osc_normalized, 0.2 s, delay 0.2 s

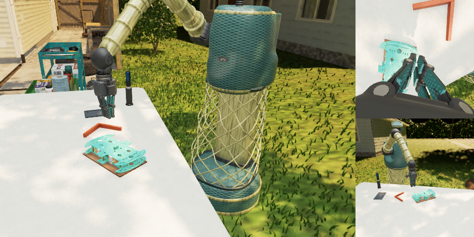R 907 -193 151, 0 4 -100, -99 14 1, 6. Base. Camera 1633 642 599, -77 -50 -40, -56 83 3

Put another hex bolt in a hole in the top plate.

[0.035, 0.096, 0.001, -0.033, 0.006, 0.015, 1.00, 0.000, 0.000, 0.000]
